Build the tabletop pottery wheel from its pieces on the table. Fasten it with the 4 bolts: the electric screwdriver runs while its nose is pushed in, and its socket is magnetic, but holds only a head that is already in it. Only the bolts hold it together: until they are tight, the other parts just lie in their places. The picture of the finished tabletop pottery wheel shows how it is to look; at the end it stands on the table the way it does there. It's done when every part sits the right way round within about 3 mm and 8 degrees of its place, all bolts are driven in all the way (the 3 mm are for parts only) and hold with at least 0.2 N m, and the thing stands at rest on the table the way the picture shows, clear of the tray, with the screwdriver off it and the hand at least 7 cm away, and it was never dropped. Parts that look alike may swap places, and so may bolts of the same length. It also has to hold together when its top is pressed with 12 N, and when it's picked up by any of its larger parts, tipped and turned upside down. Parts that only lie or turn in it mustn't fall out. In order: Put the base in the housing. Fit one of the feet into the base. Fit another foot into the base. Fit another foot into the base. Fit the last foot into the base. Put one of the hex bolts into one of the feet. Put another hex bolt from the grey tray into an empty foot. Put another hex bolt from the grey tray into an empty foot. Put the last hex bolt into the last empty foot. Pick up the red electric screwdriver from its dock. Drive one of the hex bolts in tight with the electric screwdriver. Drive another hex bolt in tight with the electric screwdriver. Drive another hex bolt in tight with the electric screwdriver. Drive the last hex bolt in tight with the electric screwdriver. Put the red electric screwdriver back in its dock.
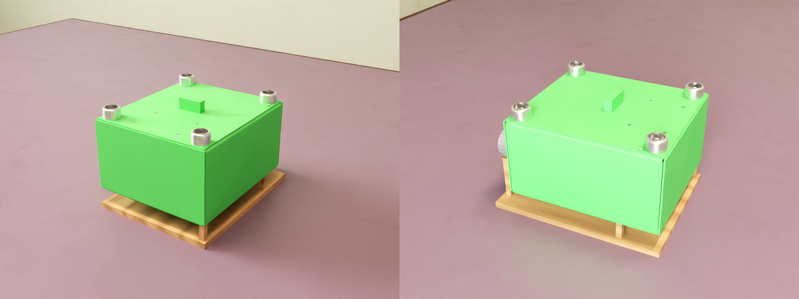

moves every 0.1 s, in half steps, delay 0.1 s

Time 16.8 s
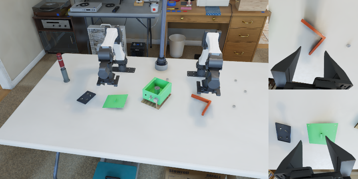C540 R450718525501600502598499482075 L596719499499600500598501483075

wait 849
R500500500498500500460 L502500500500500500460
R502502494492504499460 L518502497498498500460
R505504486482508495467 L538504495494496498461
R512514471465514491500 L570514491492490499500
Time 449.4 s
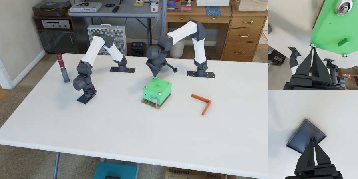C540 R412745530506600498596495526006 L520715543456588517458496409006

hold
hold
hold
hold
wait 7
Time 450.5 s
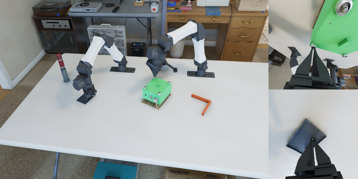C540 R412745530506600498596495526006 L520715543455588517458496409006

hold
hold
hold
hold
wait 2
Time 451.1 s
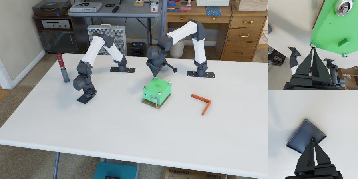C540 R412745530506600498596495526006 L520715543455588517458496409006

hold
hold
hold
hold
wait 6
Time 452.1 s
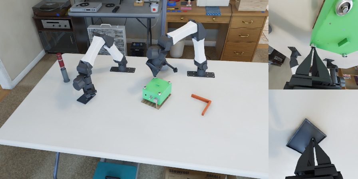C540 R412745530506600498596495526006 L520715543455588517458496409006

hold
hold
hold
hold
hold
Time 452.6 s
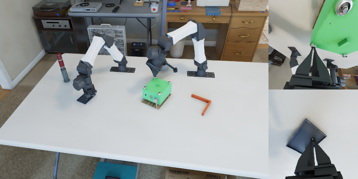C540 R412745530506600498596495526006 L520715543455588517458496409006

hold
hold
hold
hold
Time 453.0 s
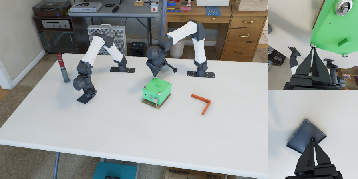C540 R412745530506600498596495526006 L520715543455588517458496409006

hold
hold
hold
hold
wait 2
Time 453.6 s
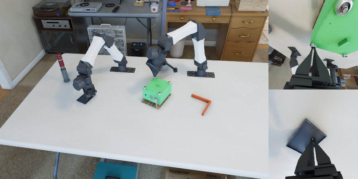C540 R412745530506600498596495526006 L520715543455588517458496409006

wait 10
R506510500502496496500
R502484498498492500500
R500466496496484502500
R500468494494472502500
R499474490492464503500
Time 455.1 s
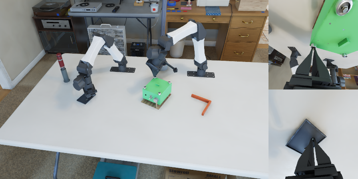C540 R412744531506600500595494530006 L520715543455588517458496409006

R499480490492458503500
R502486496494458502500
R502492500496456500500
R502498500496458500500
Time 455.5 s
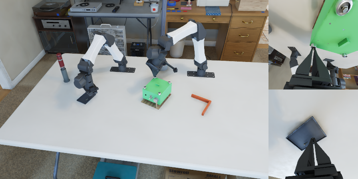C540 R411742530505600498587497550006 L520715543455588517458496409006

R502502498496460500500
R502510498498466500500
R502522500500478498500
R504528502502488498500
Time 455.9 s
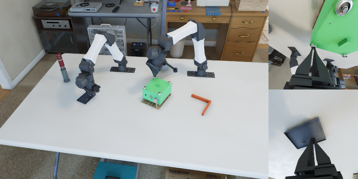C540 R411743530506600499573496568006 L520715543455588517458496409006

R504524502
R502520502502498498514
R502516504502500498508
R504514504
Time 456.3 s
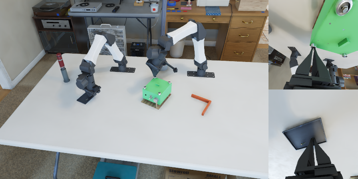C540 R411745530506600499570497571008 L520715543455588517458496409006

hold
R500502502502502498500
R496480502500508500500
R494468500500518500496
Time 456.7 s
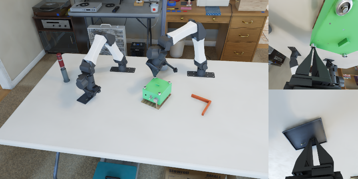C540 R411745530506600499571497571014 L520715543455588517458496409006

R494476498502538500500
R494488498504558500500
R496500500506572500500
R496504502506576500500
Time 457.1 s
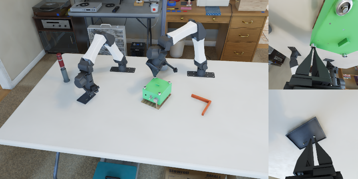C540 R410741530506600499585495552010 L520715543456588517458496409006

R498504502506578500500
R496502500506580500500
R496502498506582500500
R494502498506580500500
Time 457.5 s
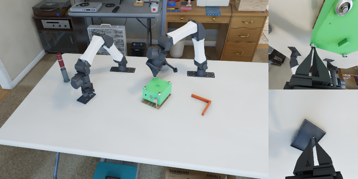C540 R411741530506600499599494509010 L520715543455588517458496409006

R494502498506582500500
R494502498506582500500
R494502500506580500500
R494500500506580500500
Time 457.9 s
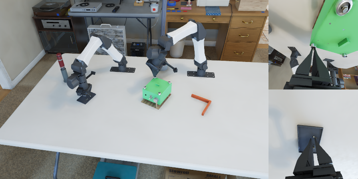C540 R410741530506600498592494462010 L520715543455588517458496409006

R494496500504580500500
R494492498502580502500
R492494499502582502500
R492494501502582502500
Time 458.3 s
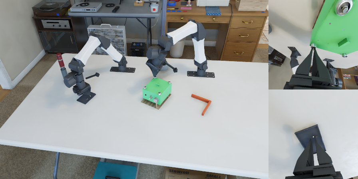C540 R410741529505600498565495424010 L520715543455588517458496409006

R492492505502582500500
R492490505502580500500
R490490503502580500500
R490492503502580502500
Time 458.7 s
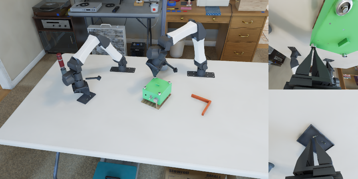C540 R409741530505600498523496403010 L520715543455588517458496409006

R490492503502580502500
R492492505502580500500
R492492505502582500500
R492494505502582500500
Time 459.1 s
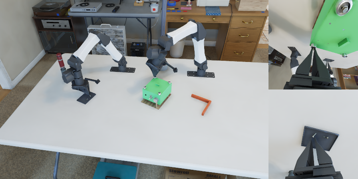C540 R408740530505600498470499404010 L520715543455588517458496409006

R492494505502582500500
R492494505502578500500
R492496505502570500500
R492496505502562502500
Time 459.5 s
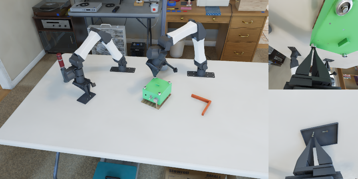C540 R408740530505600497435501424010 L520715543455588517458496409006

R496496502500548502500
R496494502500534502500
hold
hold
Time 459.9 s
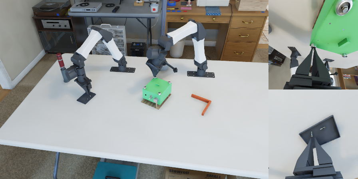C540 R407740531505600497417502444010 L520715543455588517458496409006

R498494502498504502500
hold
hold
hold
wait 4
